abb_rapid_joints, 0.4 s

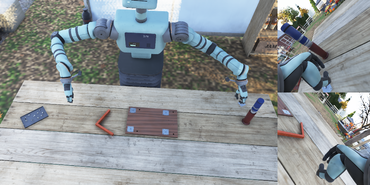R joints 6 78 -1 120 80 -68 45, 451 -381 880, 0 0 -100, 99 16 0, 4, tips 15 27 90, 15 52 92, 6 37 62. L joints -15 48 41 98 77 -78 23, 326 640 821, 0 0 -100, -91 -42 0, 5, tips 14 -27 90, 15 -52 91, 5 -36 62. Torso joints 209. Base. Camera 1201 86 1905, -63 -6 -77, -9 100 0
T_ROB_R: MoveAbsJ [6.2,78.0,-1.3,119.7,80.1,-67.6,44.7], vmax, fine, tool0;
T_ROB_R: g_MoveTo 4.5;
T_ROB_R: Set_thumb [14.6,27.1,90.4];
T_ROB_R: Set_index [14.9,51.7,91.7];
T_ROB_R: Set_middle [5.5,36.7,62.0];
T_ROB_L: MoveAbsJ [-15.0,48.5,40.8,97.6,76.6,-78.2,23.2], vmax, fine, tool0;
T_ROB_L: g_MoveTo 5.0;
T_ROB_L: Set_thumb [14.4,-26.6,90.1];
T_ROB_L: Set_index [14.9,-52.1,91.2];
T_ROB_L: Set_middle [5.4,-36.4,62.0];
Set_torso [209.0];
Set_base [0.0,0.0,0.0];

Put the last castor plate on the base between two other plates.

T_ROB_R: MoveAbsJ [6.3,78.0,-1.4,119.6,80.2,-67.6,44.7], vmax, fine, tool0;
T_ROB_R: Set_thumb [14.5,27.2,90.4];
T_ROB_R: Set_index [14.8,51.6,91.7];
T_ROB_R: Set_middle [5.5,36.7,62.1];
T_ROB_L: MoveAbsJ [-13.8,48.2,43.0,84.8,75.3,-72.1,13.7], vmax, fine, tool0;
T_ROB_L: g_MoveTo 5.1;
T_ROB_L: Set_thumb [14.5,-26.9,90.2];
T_ROB_L: Set_index [14.8,-52.0,91.1];
T_ROB_L: Set_middle [5.5,-36.4,62.1];
